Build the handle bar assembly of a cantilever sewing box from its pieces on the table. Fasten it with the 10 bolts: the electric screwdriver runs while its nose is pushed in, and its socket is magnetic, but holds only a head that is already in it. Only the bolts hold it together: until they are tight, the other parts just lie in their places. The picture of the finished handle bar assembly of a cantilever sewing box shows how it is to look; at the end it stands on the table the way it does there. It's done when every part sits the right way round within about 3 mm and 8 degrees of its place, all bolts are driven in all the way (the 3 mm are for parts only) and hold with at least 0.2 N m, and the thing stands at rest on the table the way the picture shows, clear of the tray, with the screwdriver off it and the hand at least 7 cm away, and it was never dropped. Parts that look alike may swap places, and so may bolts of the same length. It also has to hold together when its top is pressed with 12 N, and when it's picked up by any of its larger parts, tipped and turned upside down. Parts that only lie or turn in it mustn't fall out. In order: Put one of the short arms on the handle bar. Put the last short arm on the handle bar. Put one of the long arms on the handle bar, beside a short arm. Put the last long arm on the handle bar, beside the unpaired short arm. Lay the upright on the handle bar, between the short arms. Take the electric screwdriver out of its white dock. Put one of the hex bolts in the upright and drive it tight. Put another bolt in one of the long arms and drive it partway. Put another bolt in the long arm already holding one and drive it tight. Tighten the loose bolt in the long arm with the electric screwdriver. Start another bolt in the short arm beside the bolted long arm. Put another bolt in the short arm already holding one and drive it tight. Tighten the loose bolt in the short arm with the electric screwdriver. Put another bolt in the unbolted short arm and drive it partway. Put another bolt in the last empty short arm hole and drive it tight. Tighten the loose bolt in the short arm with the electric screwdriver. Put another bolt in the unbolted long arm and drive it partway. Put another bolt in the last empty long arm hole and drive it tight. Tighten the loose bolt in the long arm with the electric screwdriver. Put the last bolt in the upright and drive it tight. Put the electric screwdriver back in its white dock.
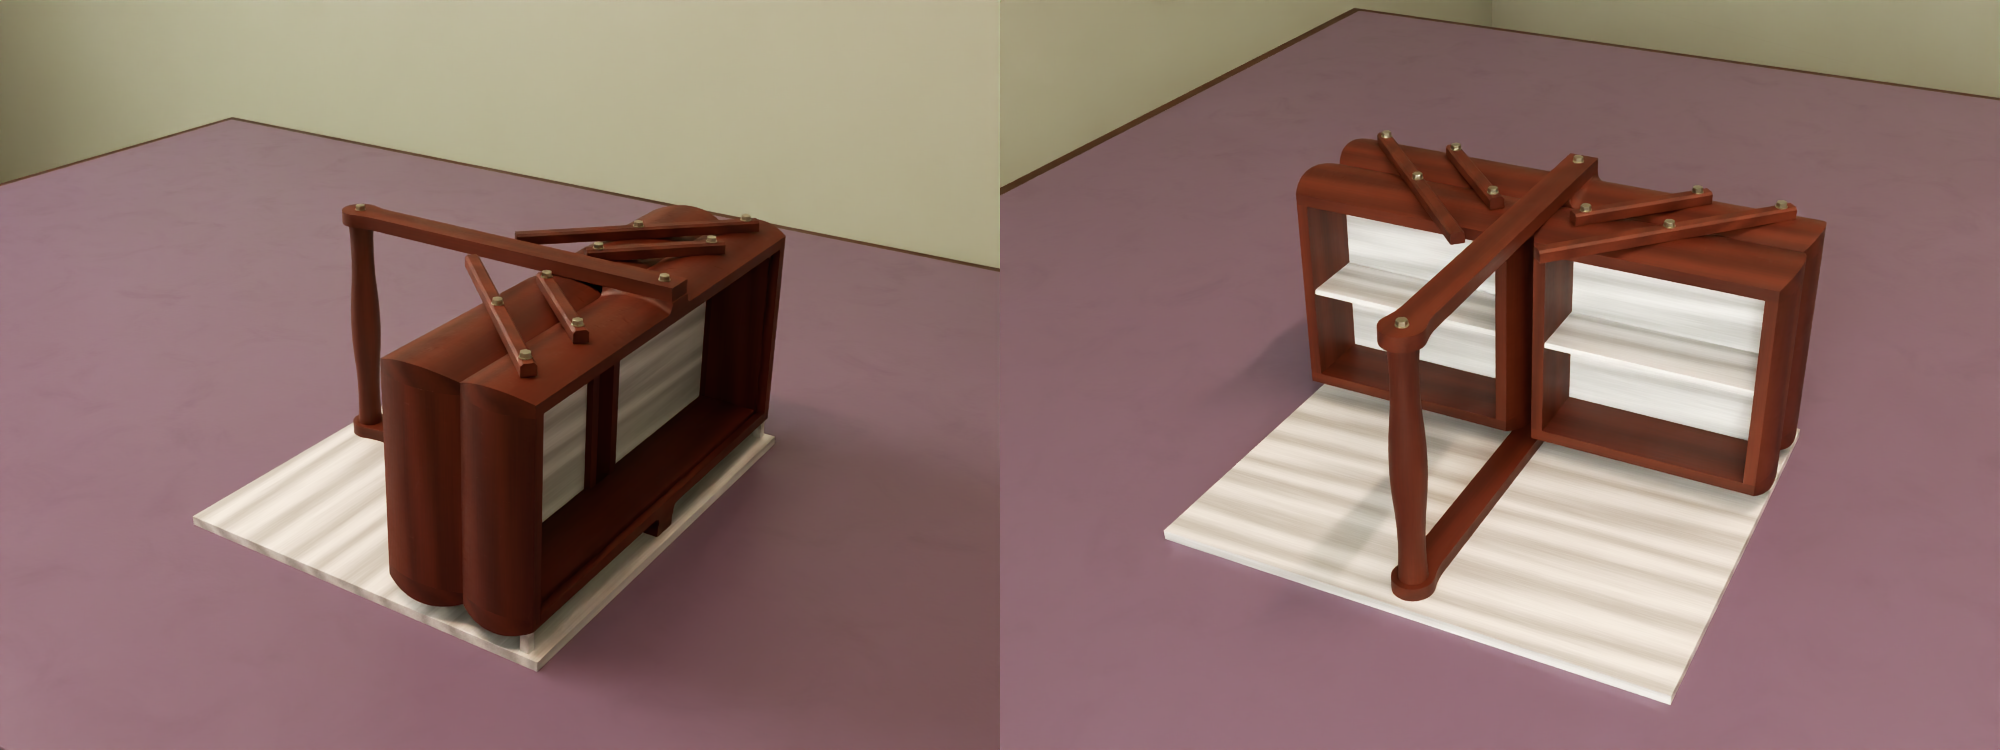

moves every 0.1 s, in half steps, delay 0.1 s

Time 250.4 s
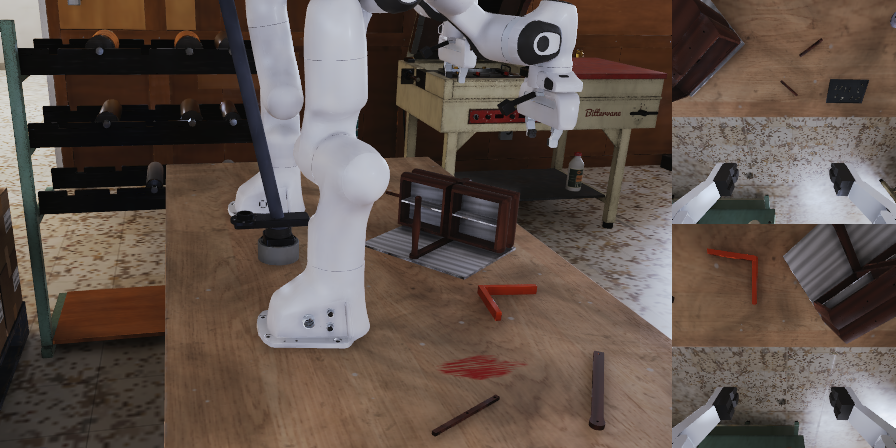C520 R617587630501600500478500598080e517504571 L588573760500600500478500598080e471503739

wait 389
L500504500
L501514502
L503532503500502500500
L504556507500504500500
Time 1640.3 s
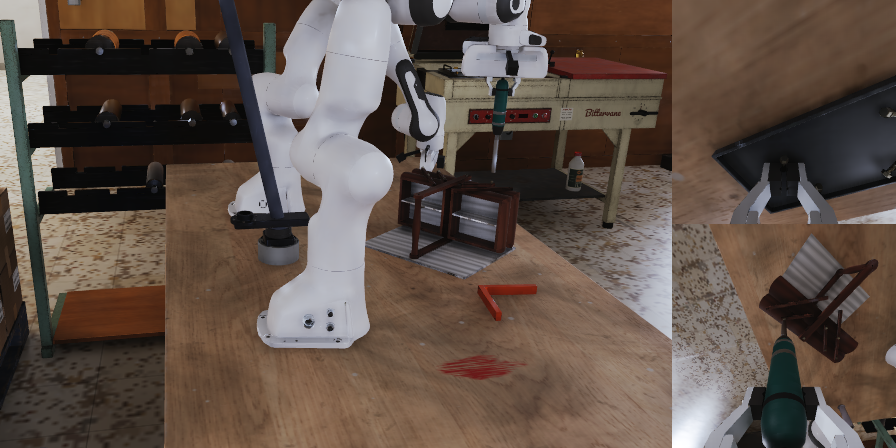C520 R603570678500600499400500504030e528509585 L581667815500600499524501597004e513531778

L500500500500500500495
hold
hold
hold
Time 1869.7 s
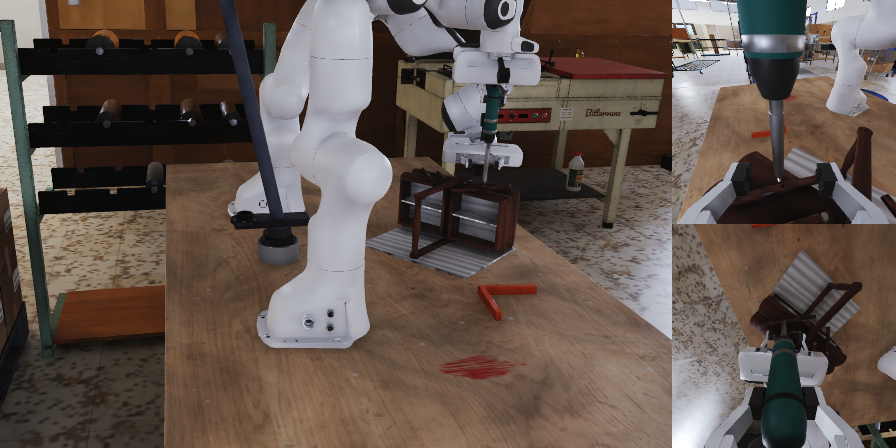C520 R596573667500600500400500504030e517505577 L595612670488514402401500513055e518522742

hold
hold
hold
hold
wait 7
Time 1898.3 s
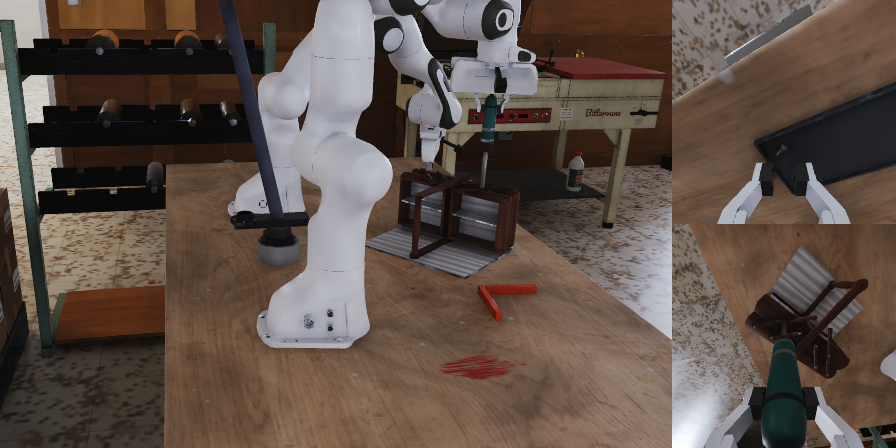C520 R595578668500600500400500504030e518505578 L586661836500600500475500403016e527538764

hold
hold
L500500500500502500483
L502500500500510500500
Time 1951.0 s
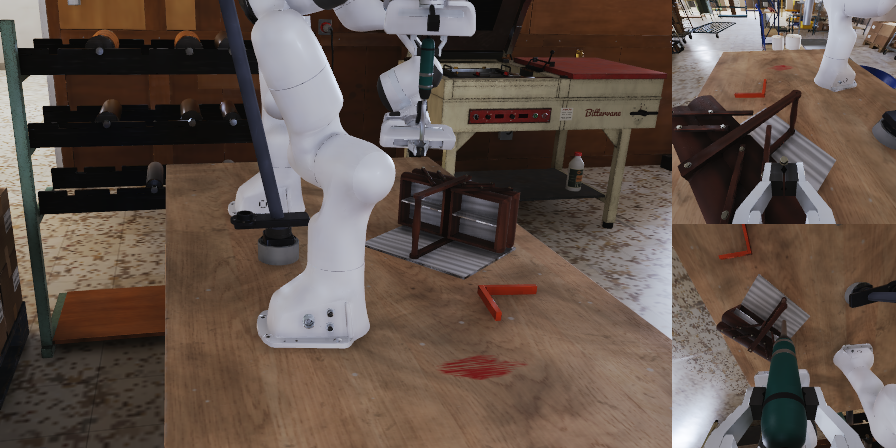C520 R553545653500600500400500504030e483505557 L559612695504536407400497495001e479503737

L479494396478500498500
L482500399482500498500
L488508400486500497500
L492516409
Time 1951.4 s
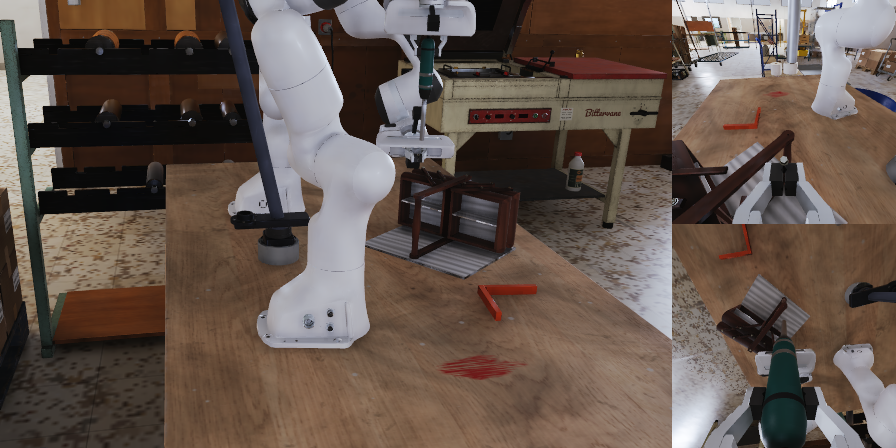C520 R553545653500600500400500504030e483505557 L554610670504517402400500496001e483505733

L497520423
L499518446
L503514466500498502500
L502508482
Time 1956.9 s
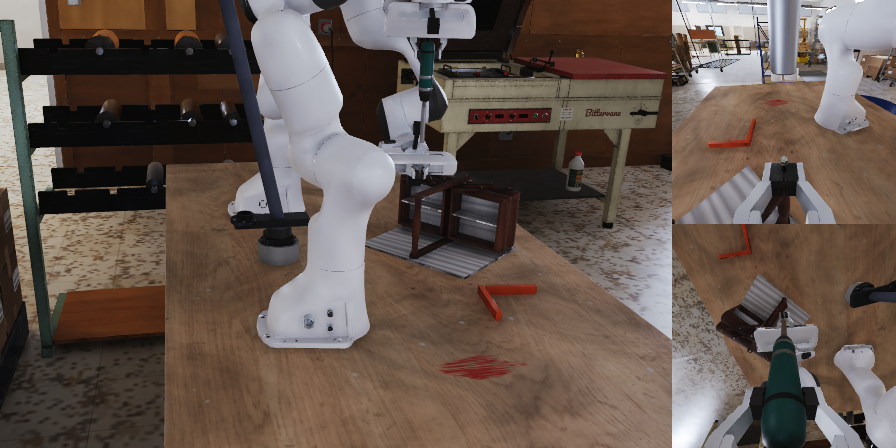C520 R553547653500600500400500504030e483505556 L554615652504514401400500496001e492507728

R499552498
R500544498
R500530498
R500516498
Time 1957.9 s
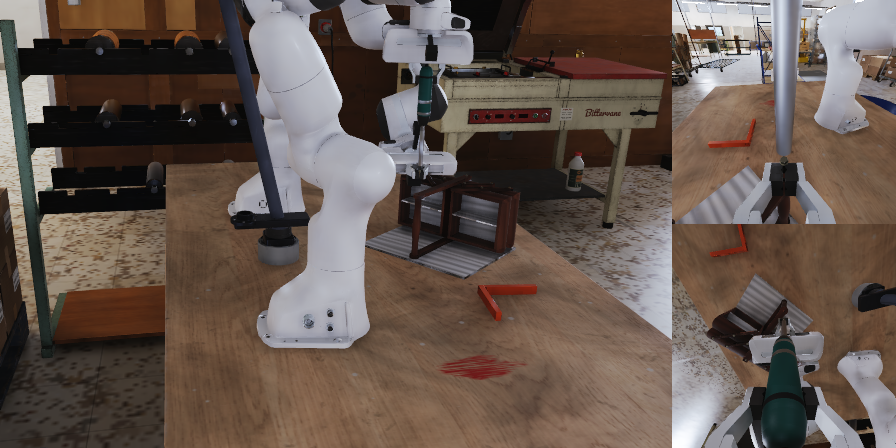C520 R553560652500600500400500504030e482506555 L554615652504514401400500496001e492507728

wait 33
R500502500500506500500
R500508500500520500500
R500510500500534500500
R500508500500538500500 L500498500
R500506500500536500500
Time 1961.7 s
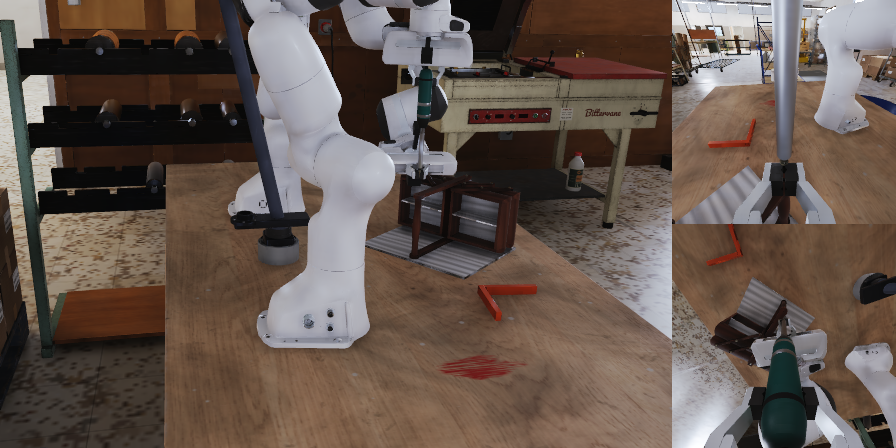C520 R553562652500600500402500518030e481506556 L554615652504514401400500496001e492507728

R500504500500536500500
R500504500500530500500
R498504500
R500504500500518500500
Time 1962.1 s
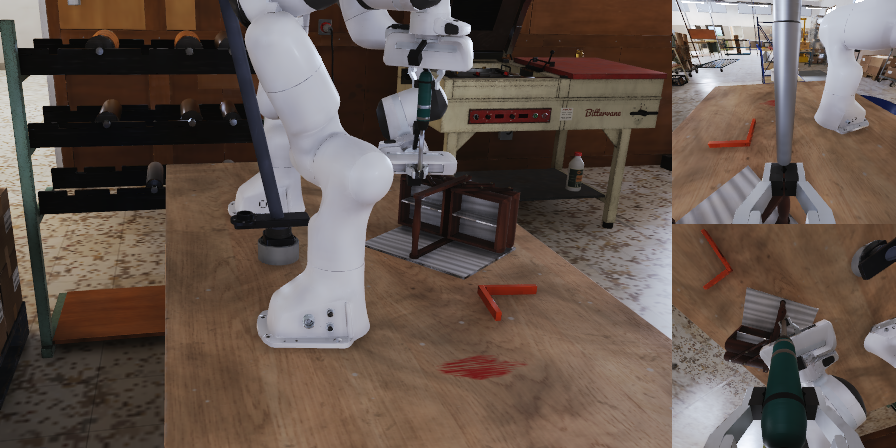C520 R553563652500600500410500543030e480506557 L554614652504514401400499496001e491507728

R500504500500546500500
R500502500500558500500
R500502500498512500500
R500502500500456500500 L500498500
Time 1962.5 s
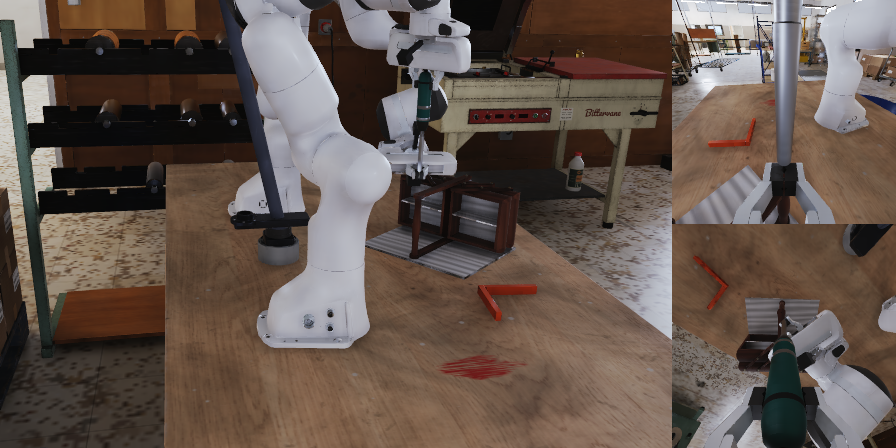C520 R553563652500600500425500566030e478507559 L554615652504514401400500496001e492507728

R500504500500428500500
R500502500500424500500
R500502500500424500500
R500502500500422500500
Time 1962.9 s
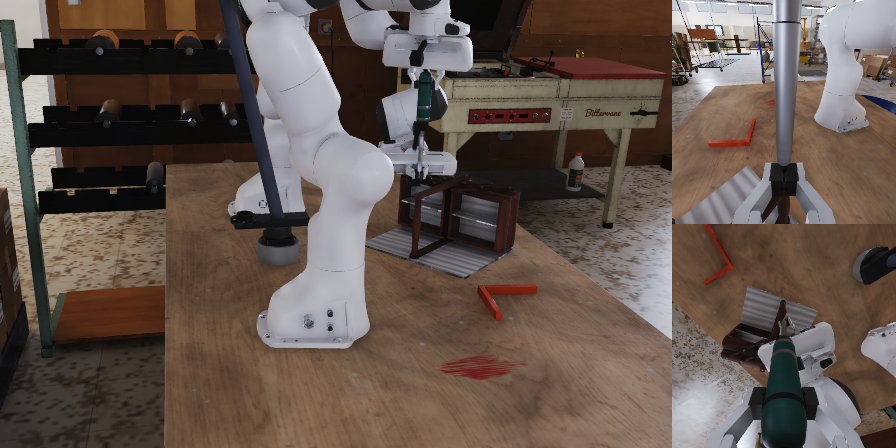C520 R553563652500600500404500529030e481506557 L554615652504514401400499496001e492507728

R500502500500424500500
R500502500500432500500
R500502498500482500500
R500500500500540500500
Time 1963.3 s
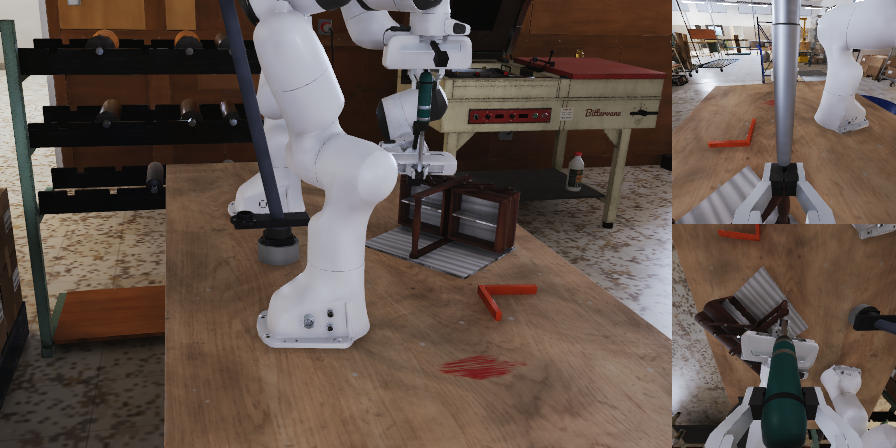C520 R553563652500600500402500480030e484505554 L554615652504514401400500496001e491507728

R500500500500572500500
R498500500500576500500
R500500500500574500500
R500500500500574500500
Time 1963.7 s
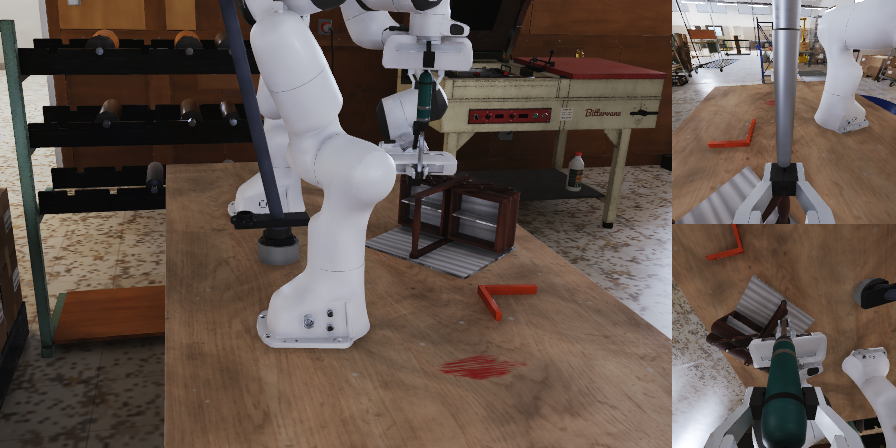C520 R553563652500600500401500516030e482506555 L554614652504514401400500496001e492507728

R500500500498576500500
R500500500500574500500
R500500500500550500500
R500502500
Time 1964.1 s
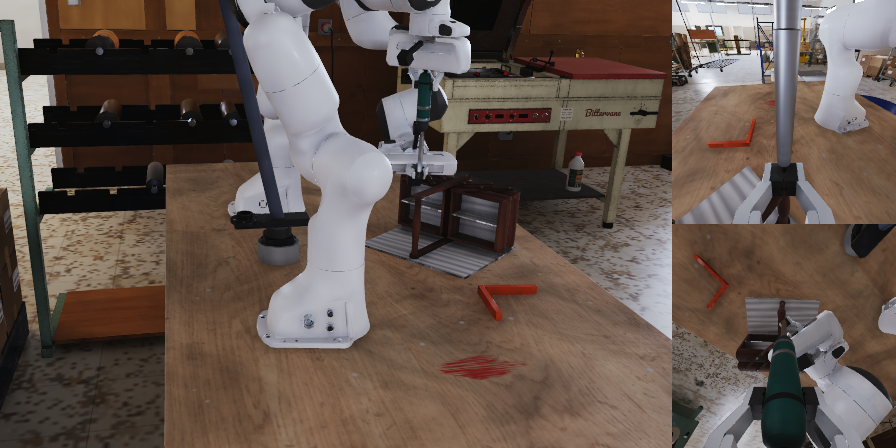C520 R553563652500600500425500566030e478507558 L554615652504514401400500496001e492507728

hold
hold
hold
hold
hold
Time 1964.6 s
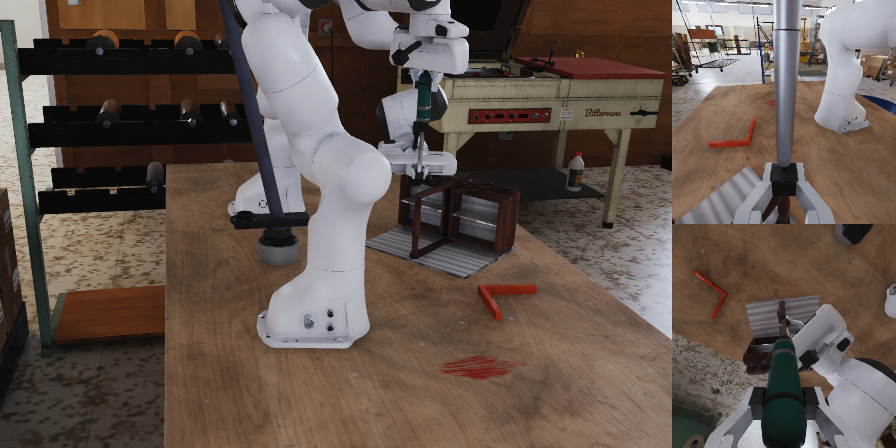C520 R553563652500600500431500572030e478507559 L554615652504514401400500496001e492507728

Re520494485
hold
hold
hold
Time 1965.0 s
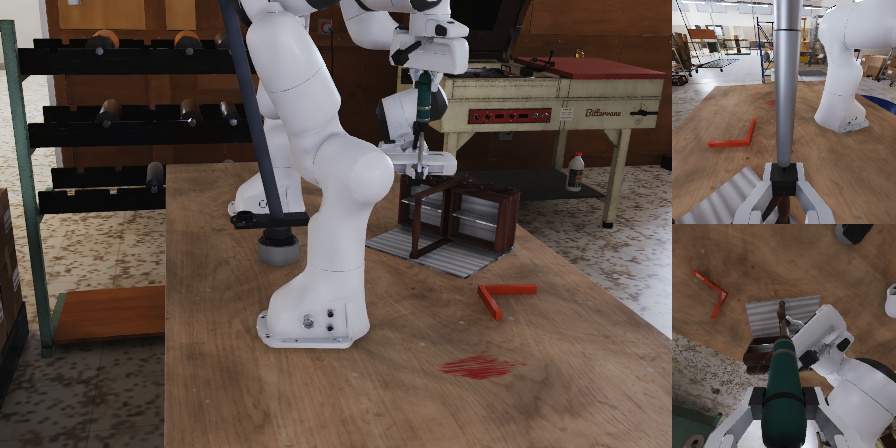C520 R553563652500600500431500572030e480506557 L554615652504514401400500496001e492507728

hold
hold
hold
hold
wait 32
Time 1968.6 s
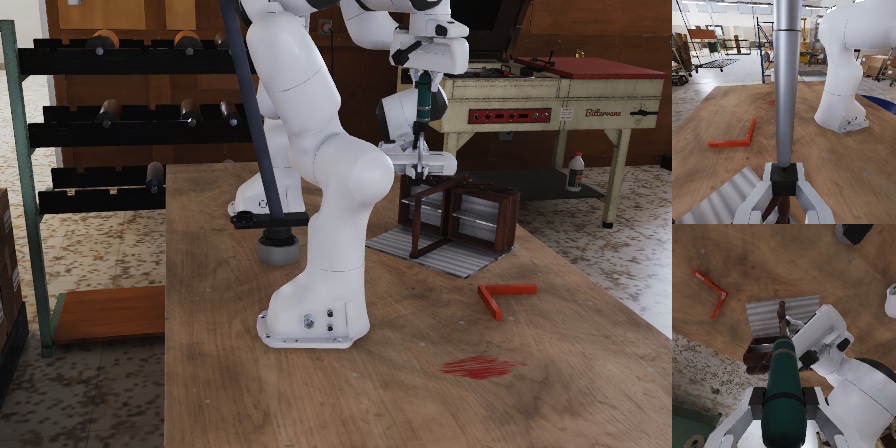C520 R553563652500600500431500572030e480506557 L554615652504514401400500496001e492507728

hold
hold
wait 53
L500498500500500500540
R500500500500482500500 L500500500500500500540
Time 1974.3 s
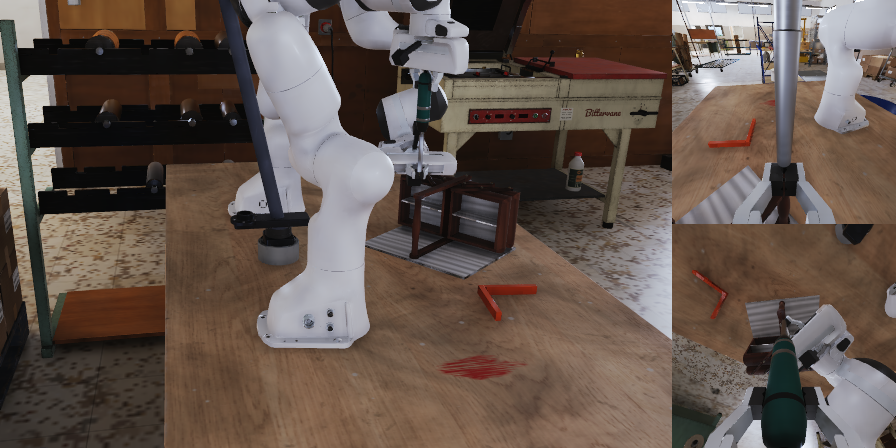C520 R553563652500600500431500572030e480506557 L554615652504514401400500496001e492507728

R500500500500450500500 L500500500500500500540
R500500500500430498500 L500500500500500500540
R500498502500424500500
R500498500500424500500
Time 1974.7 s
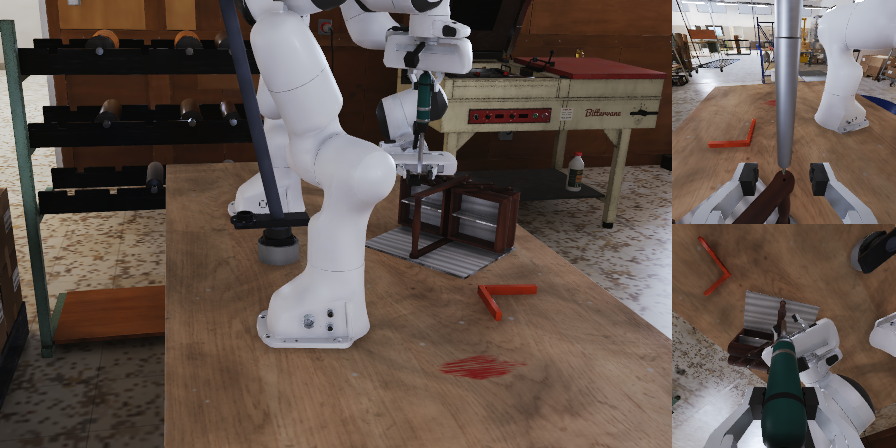C520 R553564652500600500412500547030e482506555 L554614652504514401400500496044e492507728

R500498500500434500500
R500496500500464500500
R502500500500490500500
R503508497
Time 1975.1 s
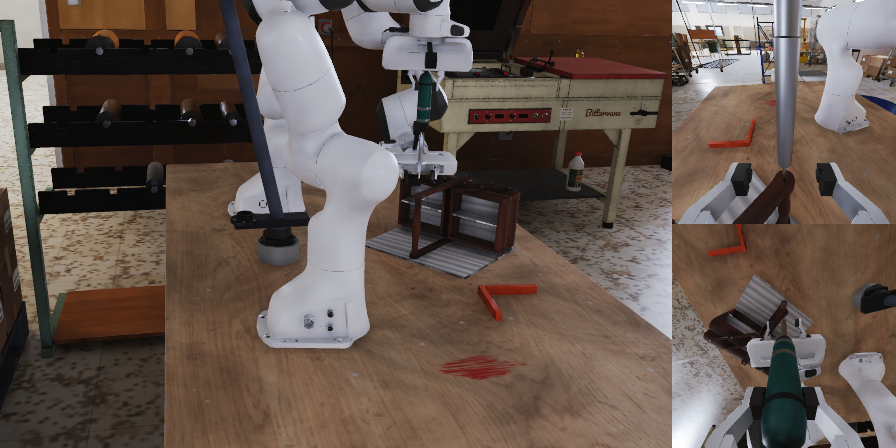C520 R553564652500600500400500504030e485505553 L554614652504514401400500496056e492507728

R504518493
R507528487
R509532488
R507526489
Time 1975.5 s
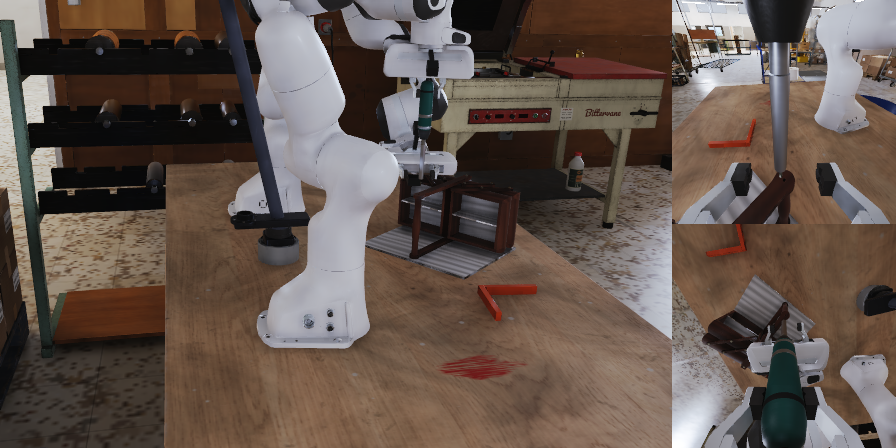C520 R555569651500600500400500504030e485505553 L554614652504514401400500496056e492507728

R504516493
hold
hold
hold
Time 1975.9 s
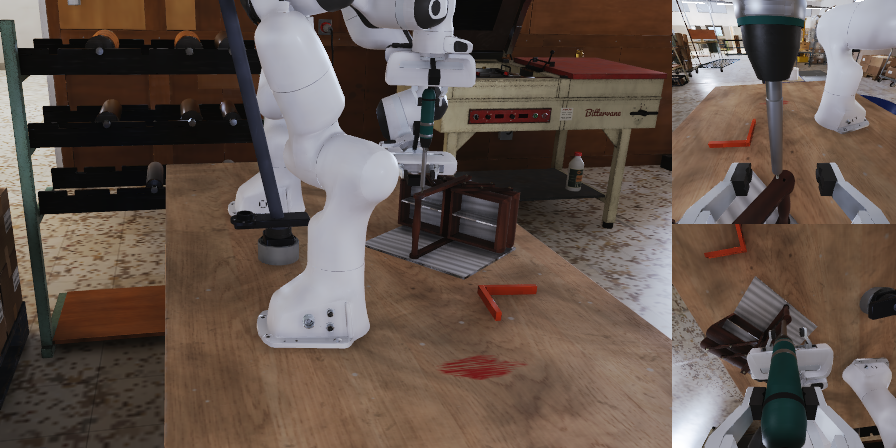C520 R555572649500600500400500504030e485505553 L554615652504514401400500496056e492507728

hold
hold
hold
hold
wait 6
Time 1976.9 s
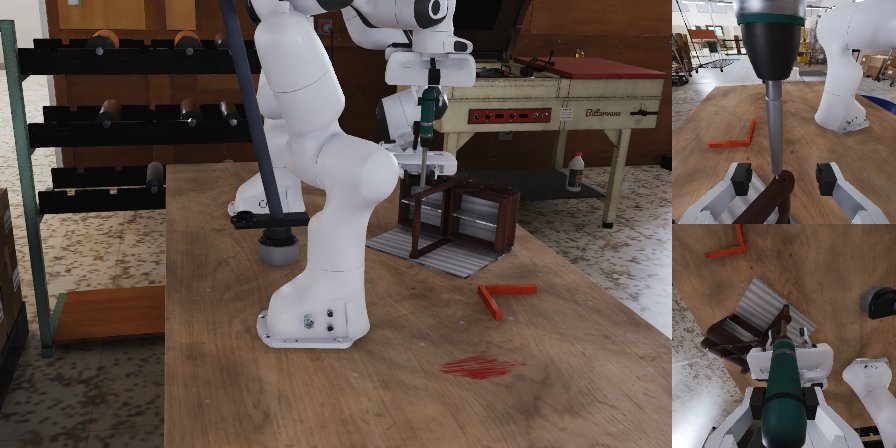C520 R555572649500600500400500504030e485505553 L554614652504514401400500496056e492507728

hold
hold
hold
hold
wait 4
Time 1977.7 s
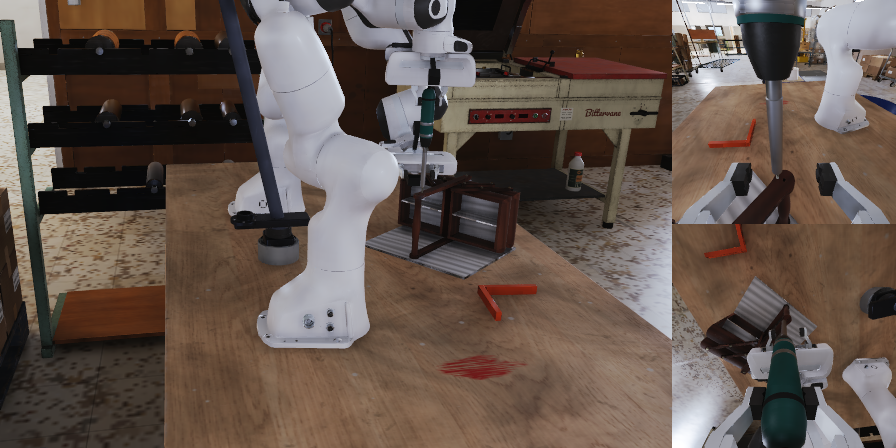C520 R555572649500600500400500504030e485505553 L554614652504514401400500496056e492507728

hold
hold
hold
hold
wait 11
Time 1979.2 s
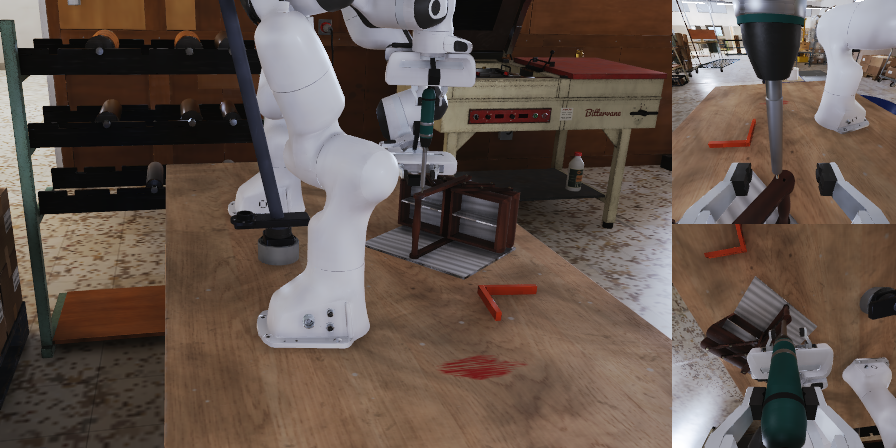C520 R555572649500600500400500504030e485505553 L554614652504514401400500496056e492507728

hold
hold
hold
hold
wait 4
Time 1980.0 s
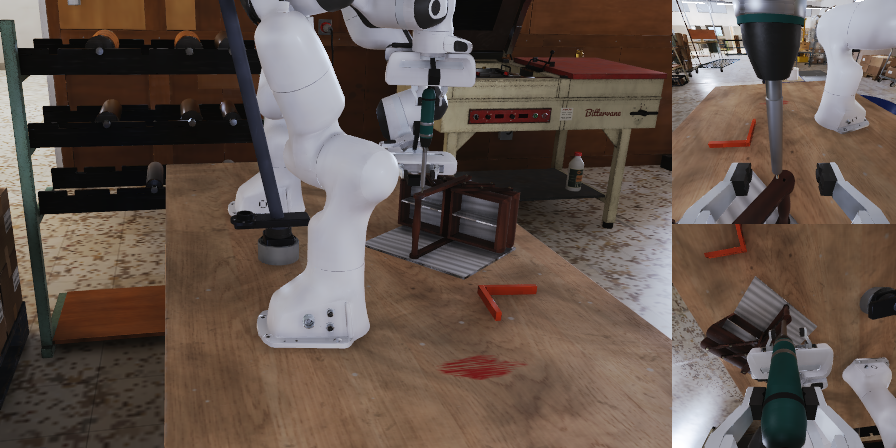C520 R555572649500600500400500504030e485505553 L554614652504514401400500496056e492507728

hold
hold
hold
hold
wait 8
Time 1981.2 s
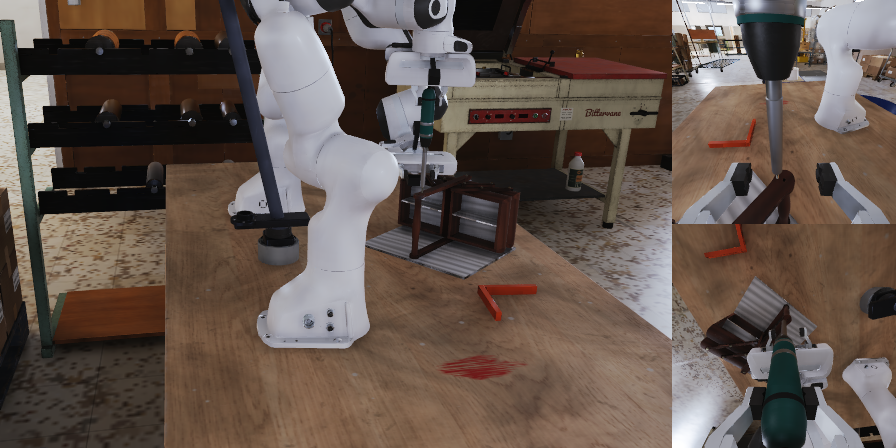C520 R555572649500600500400500504030e485505553 L554614652504514401400500496056e492507728

hold
hold
hold
hold
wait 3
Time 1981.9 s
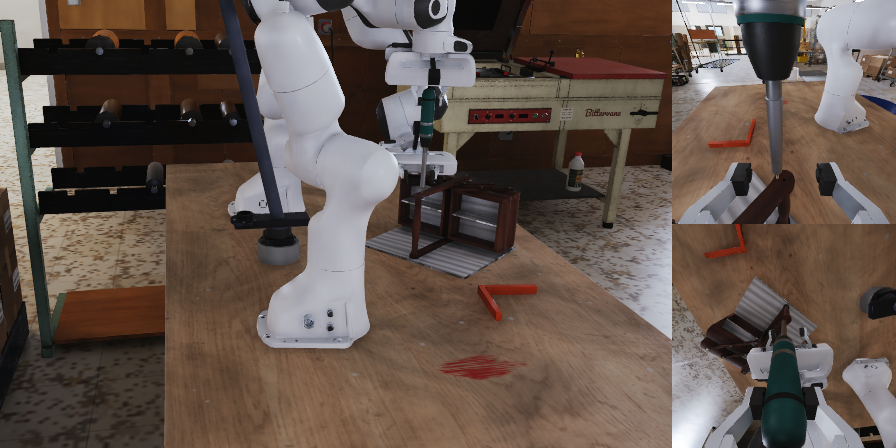C520 R555572649500600500400500504030e485505553 L554614652504514401400500496056e492507728

hold
hold
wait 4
R498500500
R494500500
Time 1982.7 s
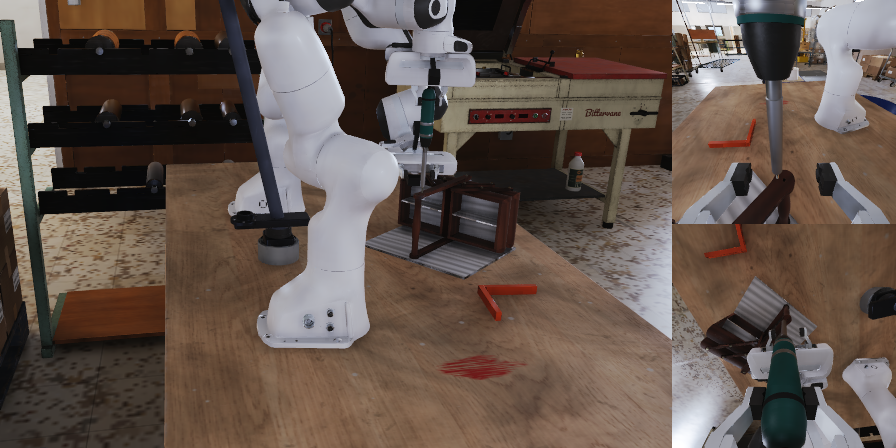C520 R555572649500600500400500504030e485505553 L554614652504514401400500496056e492507728

R492500500
R492500500
R494500500
R496500501
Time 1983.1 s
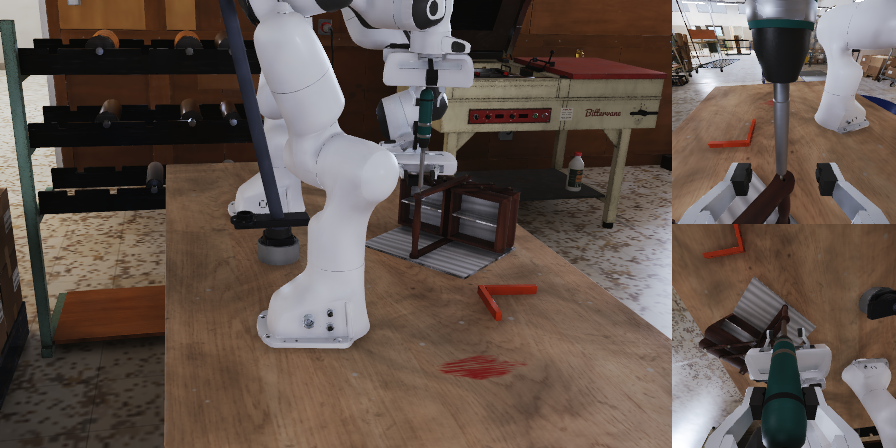C520 R554572649501600500400501504030e484506552 L554614652504514401400500496056e492507728

R498502500
R500502500
R500502500
R500504500
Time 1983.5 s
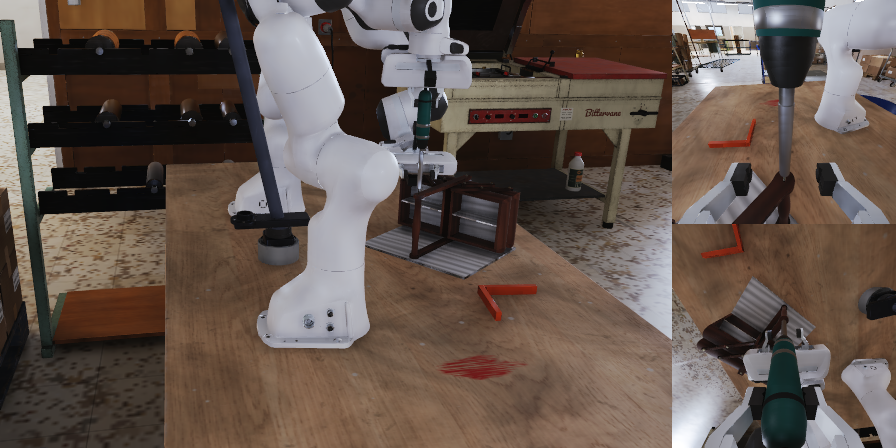C520 R553573649501600500400501504030e484506552 L554614652504514401400500496056e492507728

R500504500
hold
hold
hold
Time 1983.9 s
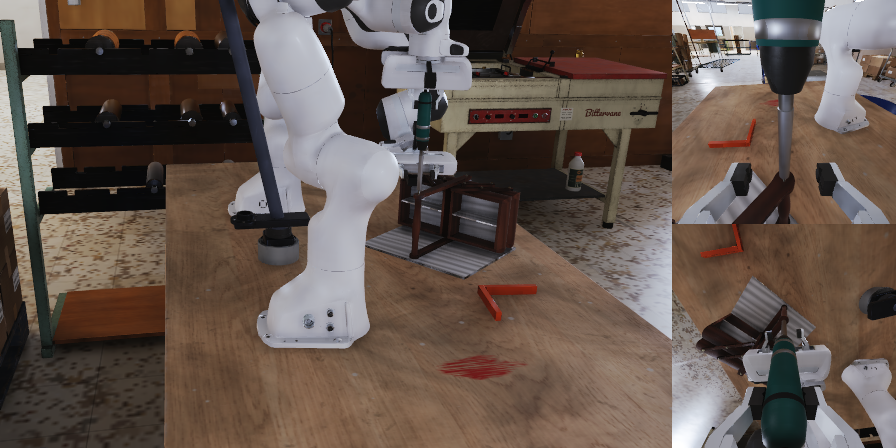C520 R553574649501600500400501504030e484506552 L554614652504514401400500496056e492507728

hold
Re507498496
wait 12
R500500500
hold
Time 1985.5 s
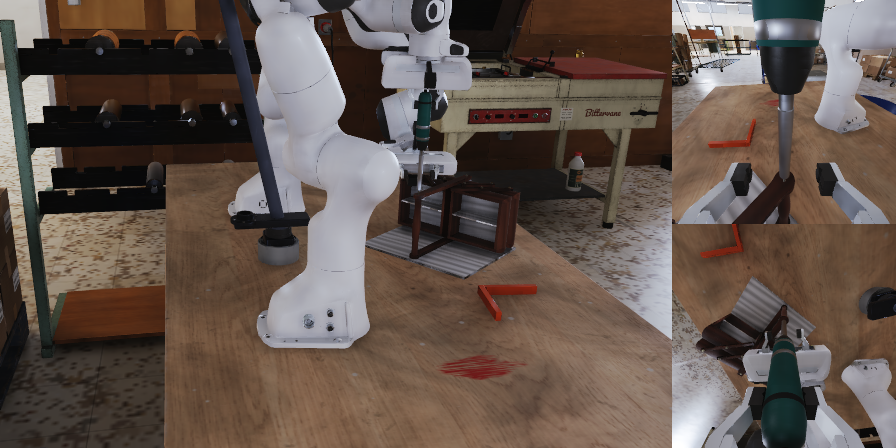C520 R553574649500600500400500504030e485505551 L554614652504514401400500496056e492507728

R500502500
R500504500
R500506500
R500504500
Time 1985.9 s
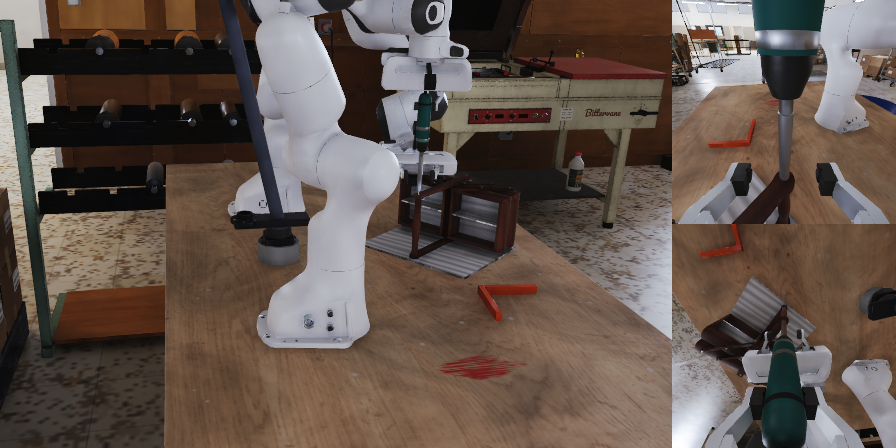C520 R553575649500600500400500504030e485505552 L554614652504514401400500496056e492507728

hold
hold
hold
hold
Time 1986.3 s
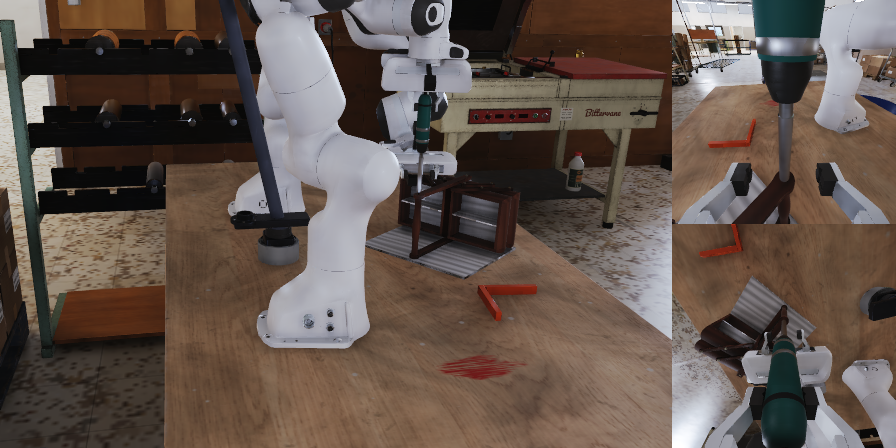C520 R553575649500600500400500504030e485505552 L554614652504514401400500496056e492507728

hold
hold
R500500500
hold
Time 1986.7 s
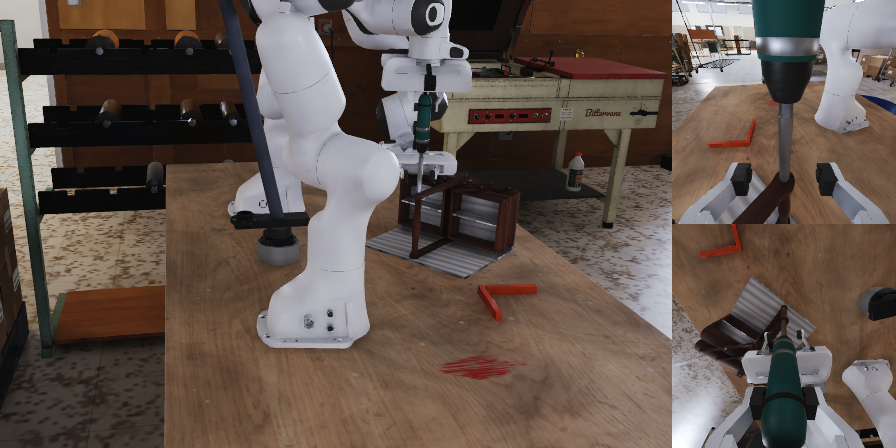C520 R553575649500600500400500504030e485505552 L554614652504514401400500496056e492507728

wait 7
R500502500
R500506500
R500508500
R500510500
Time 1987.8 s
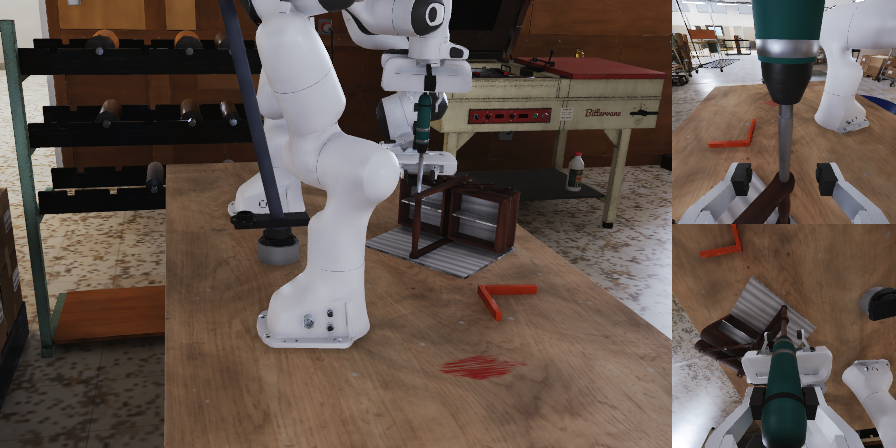C520 R553576649500600500400500504030e485505552 L554614652504514401400500496056e492507728

R500510500
R500510500
R500510500
R500512500
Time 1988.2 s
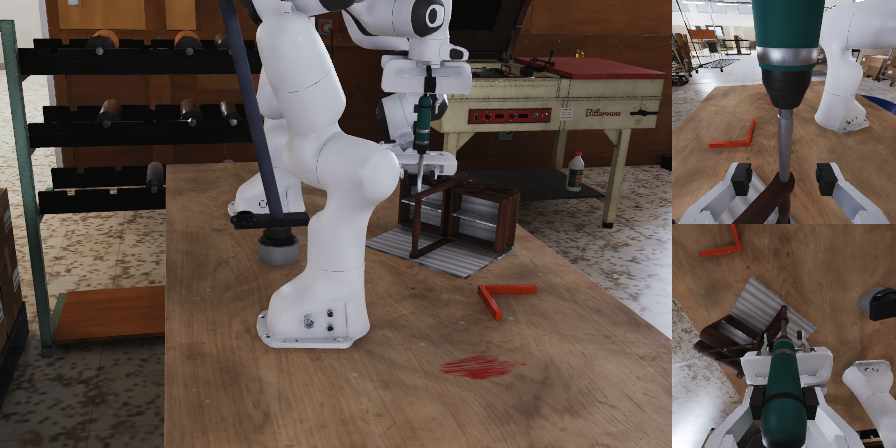C520 R553576649500600500400500504030e486505552 L554614652504514401400500496056e492507728

hold
hold
hold
hold
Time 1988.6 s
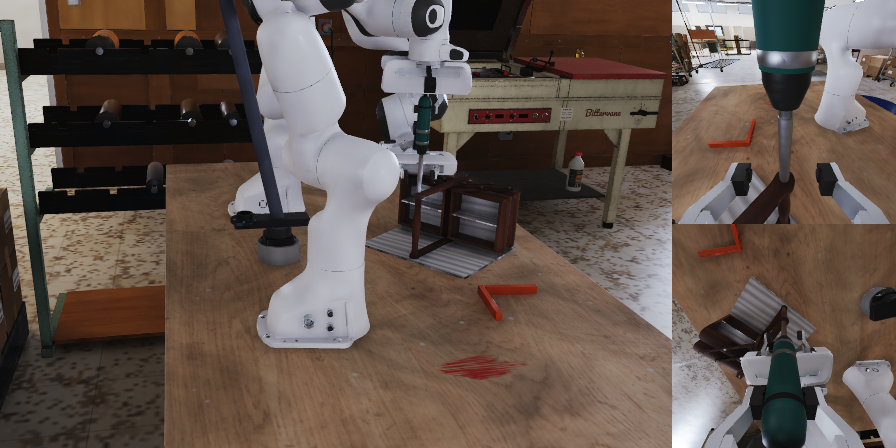C520 R553576650500600500400500504030e486505552 L554614652504514401400500496056e492507728

hold
hold
hold
hold
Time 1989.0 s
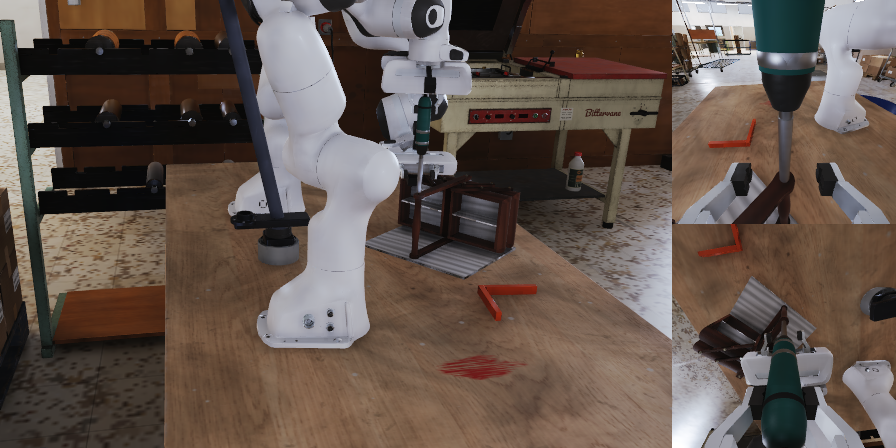C520 R553576650500600500400500504030e486505552 L554614652504514401400500496056e492507728

hold
hold
hold
hold
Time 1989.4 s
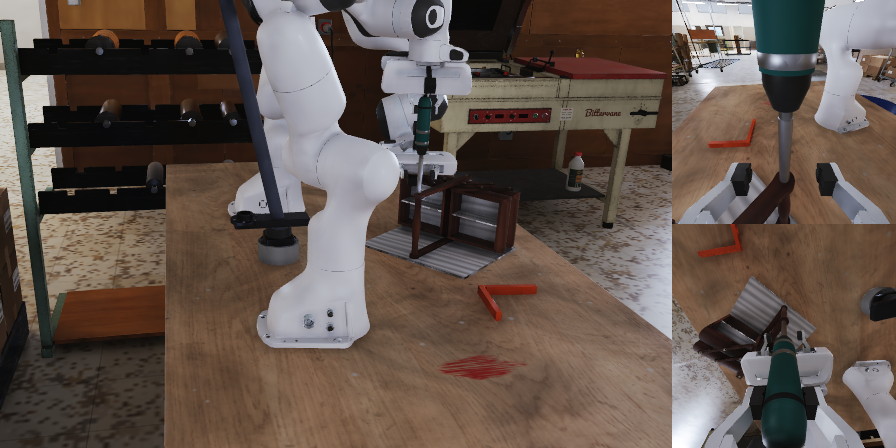C520 R553577650500600500400500504030e486505552 L554614652504514401400500496056e492507728

hold
hold
hold
hold
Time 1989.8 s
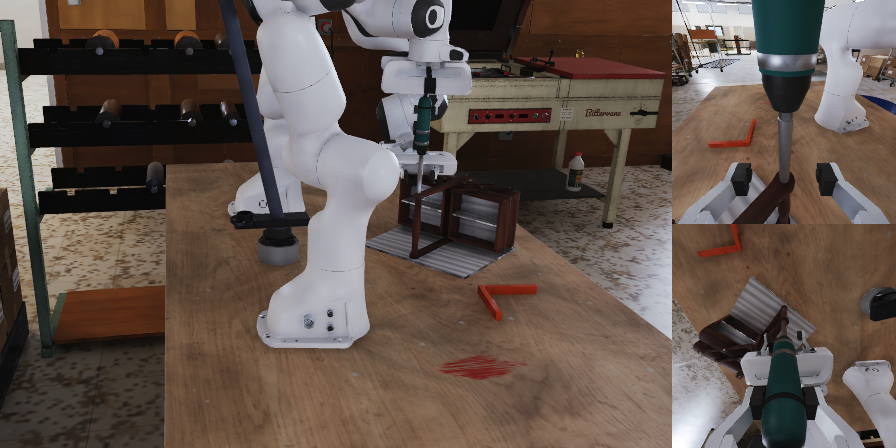C520 R553577650500600500400500504030e486505552 L554614652504514401400500496056e492507728

hold
hold
hold
hold
